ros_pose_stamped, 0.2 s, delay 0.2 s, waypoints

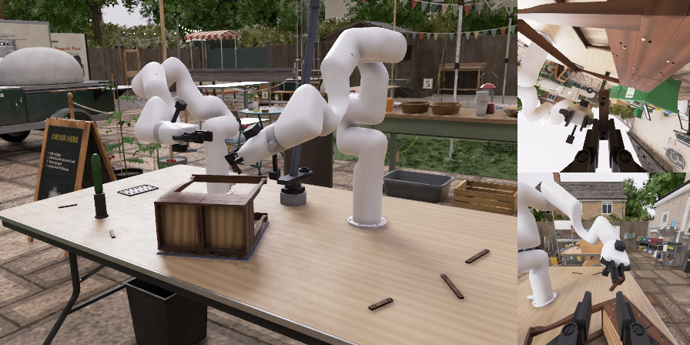R 429 -50 315, 0 100 -1, 100 0 0, 32. L 471 117 280, 0 -91 -40, 93 16 -34, 11. Camera 1466 958 544, -77 -59 -23, -60 80 -3
right_pose: {position: {x: 0.4295, y: -0.0499, z: 0.3151}, orientation: {x: -0.502, y: -0.502, z: -0.497, w: 0.499}}
right_gripper: {position: 0.0319}
left_pose: {position: {x: 0.4712, y: 0.1167, z: 0.2796}, orientation: {x: 0.468, y: 0.695, z: -0.451, w: 0.307}}
left_gripper: {position: 0.0109}

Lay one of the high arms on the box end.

right_pose: {position: {x: 0.4304, y: -0.0490, z: 0.3151}, orientation: {x: -0.504, y: -0.503, z: -0.498, w: 0.495}}
left_pose: {position: {x: 0.4334, y: 0.0257, z: 0.3496}, orientation: {x: 0.501, y: 0.515, z: -0.498, w: 0.486}}
left_gripper: {position: 0.0004}
